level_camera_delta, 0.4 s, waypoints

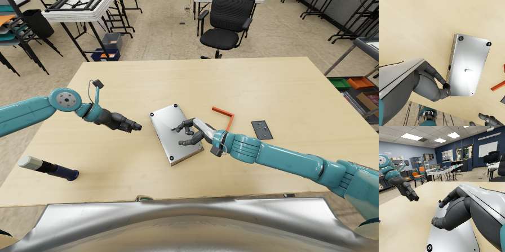R -32 428 227, -81 59 -7, -20 -15 97, 19, tips 15 23 124, 15 70 125, 6 43 74. L -204 442 274, 93 34 -12, 32 -93 -16, 6, tips 15 -31 125, 16 -60 125, 7 -44 67. Base. Head -1 58. Camera 1368, 0 85 53, 100 0 0

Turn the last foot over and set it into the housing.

R503467526491516527499t500500500i499500500m500500500 L562465505492496467494t501495499i501504499m500500501 B500500500
